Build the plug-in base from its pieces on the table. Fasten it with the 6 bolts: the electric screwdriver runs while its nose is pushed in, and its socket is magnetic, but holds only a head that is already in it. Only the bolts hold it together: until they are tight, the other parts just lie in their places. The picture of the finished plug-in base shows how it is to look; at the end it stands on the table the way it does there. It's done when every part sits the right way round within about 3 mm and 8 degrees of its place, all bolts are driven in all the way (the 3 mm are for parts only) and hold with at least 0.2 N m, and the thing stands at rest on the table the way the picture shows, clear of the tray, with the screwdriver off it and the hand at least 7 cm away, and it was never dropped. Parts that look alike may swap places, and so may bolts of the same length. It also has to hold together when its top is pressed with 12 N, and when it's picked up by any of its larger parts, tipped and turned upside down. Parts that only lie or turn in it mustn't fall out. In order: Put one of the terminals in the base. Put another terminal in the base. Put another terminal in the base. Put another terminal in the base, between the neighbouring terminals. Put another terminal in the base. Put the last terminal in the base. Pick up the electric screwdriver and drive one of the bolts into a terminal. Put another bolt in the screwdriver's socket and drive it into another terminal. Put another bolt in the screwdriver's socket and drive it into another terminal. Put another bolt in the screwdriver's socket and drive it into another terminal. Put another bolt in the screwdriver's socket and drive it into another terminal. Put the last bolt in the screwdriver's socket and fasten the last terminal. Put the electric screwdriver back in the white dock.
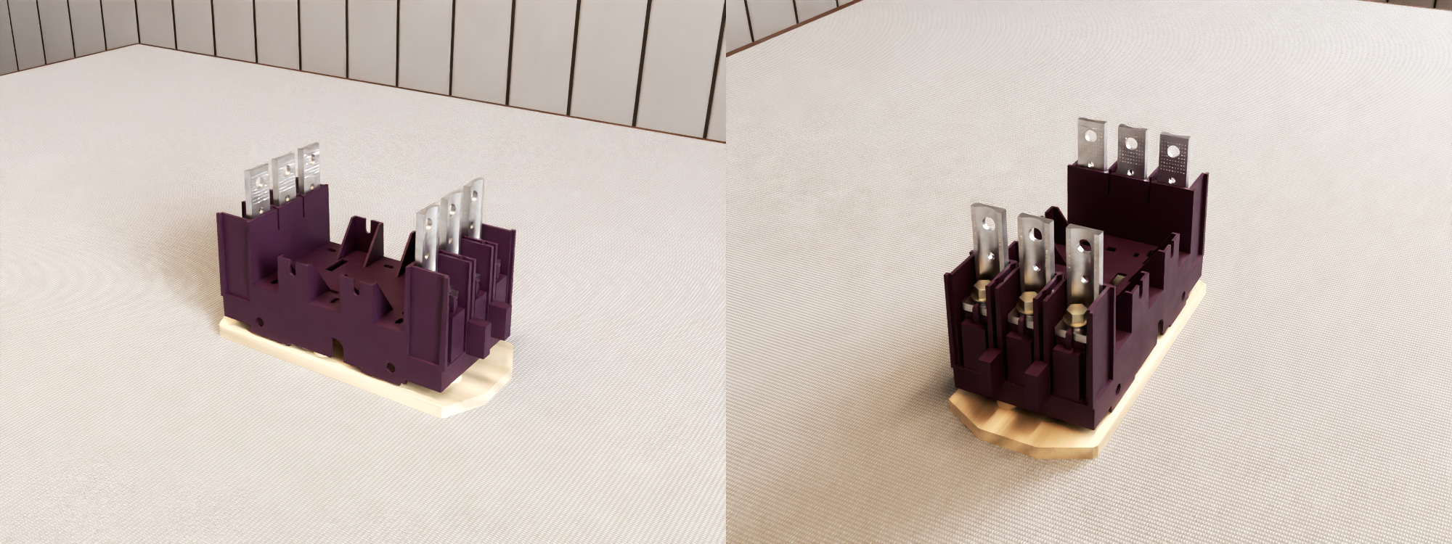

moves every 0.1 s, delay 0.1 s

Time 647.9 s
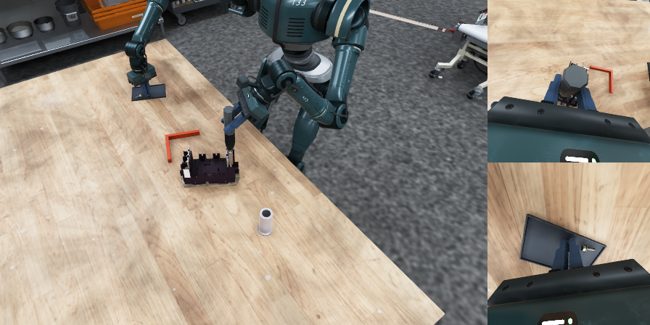C548 R392723547500600500433500426005e422633605 L486661426429568483477501597029e572677459

hold
hold
hold
L499504500
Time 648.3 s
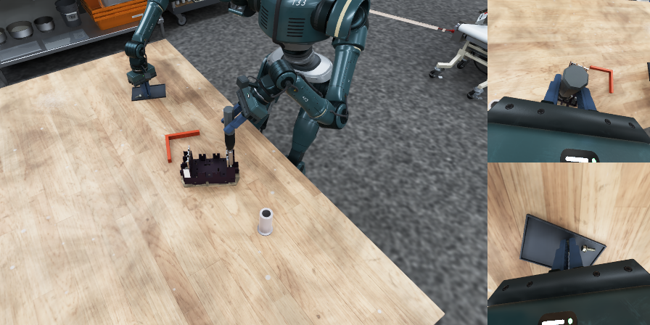C548 R392723547500600500433500426005e422633605 L486661426429568483477501597029e572677459

L498504500
hold
L499500500
L500498501
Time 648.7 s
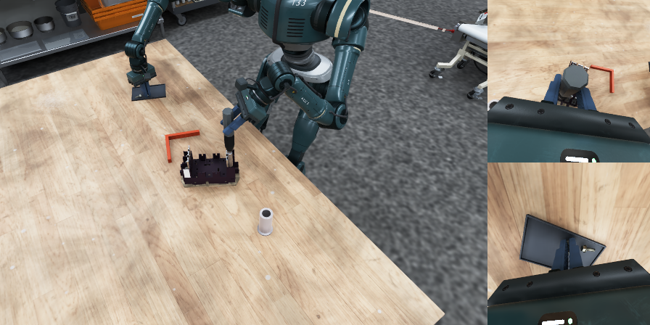C548 R392723546500600500433500426005e422633606 L486662426430569483477500597029e572677460

hold
L501499500
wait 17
L500500501
L500503501
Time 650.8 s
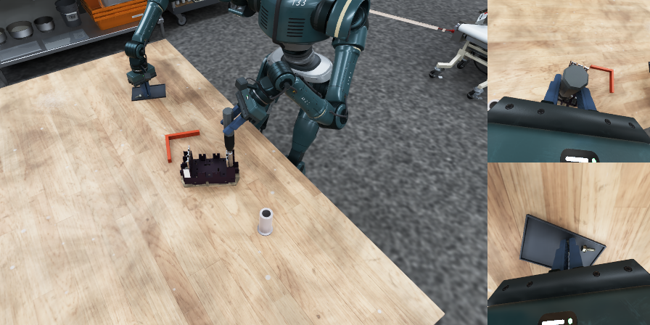C548 R392723547500600500433500426005e422633605 L486662426429569483477501597029e572677460

L500505500
L501506500
L501506500
L500508500
